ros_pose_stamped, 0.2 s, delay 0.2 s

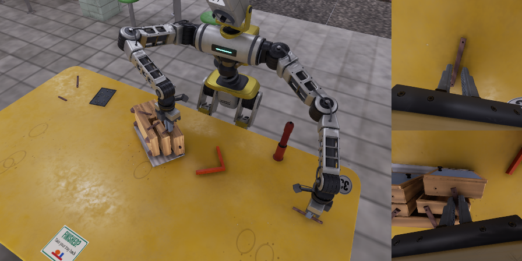R 438 -100 155, 0 0 -100, 31 95 0, 9. L 475 553 29, -1 1 -100, -99 10 1, 20. Base. Camera 1108 380 1008, -61 -31 -73, -46 89 0
right_pose: {position: {x: 0.4382, y: -0.0998, z: 0.1549}, orientation: {x: 0.157, y: 0.988, z: 0.000, w: 0.001}}
right_gripper: {position: 0.0094}
left_pose: {position: {x: 0.4748, y: 0.5528, z: 0.0293}, orientation: {x: 0.669, y: -0.743, z: -0.005, w: 0.002}}
left_gripper: {position: 0.0200}
base: {forward: 0.0000, left: 0.0000, turn_left: 0.000}

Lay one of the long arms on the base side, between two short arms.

right_pose: {position: {x: 0.4375, y: -0.1003, z: 0.1494}, orientation: {x: 0.157, y: 0.988, z: 0.000, w: 0.000}}
right_gripper: {position: 0.0000}
left_pose: {position: {x: 0.4752, y: 0.5537, z: 0.0140}, orientation: {x: 0.669, y: -0.743, z: -0.005, w: 0.001}}
